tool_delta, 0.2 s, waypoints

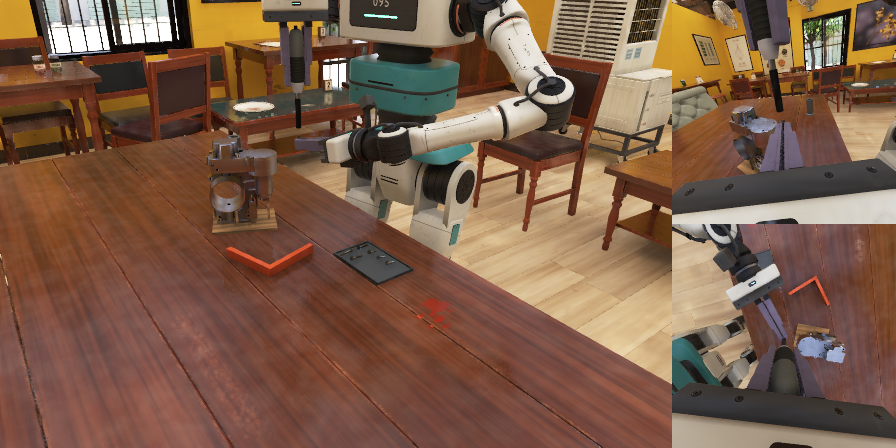R -82 213 1128, 1 100 -1, -98 0 -21, 30. L -75 353 1124, -73 19 66, 67 -1 74, 3. Base. Camera 553, 0 44 90, 100 -1 0

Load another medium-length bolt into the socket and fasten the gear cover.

R499500501500500492470 L500500500500500500497 B500500500
